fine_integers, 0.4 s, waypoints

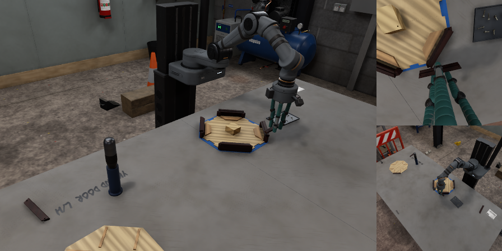R 647 -43 76, -1 -1 -100, -48 88 0, 32. Base. Camera 1186 -1046 715, -63 57 -52, 65 76 4
64734,-4315,7629,7713,-30374,97,3186,0,0,0

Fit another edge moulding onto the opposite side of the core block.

64633,-12322,7239,8139,-30319,88,2264,1,21,-1
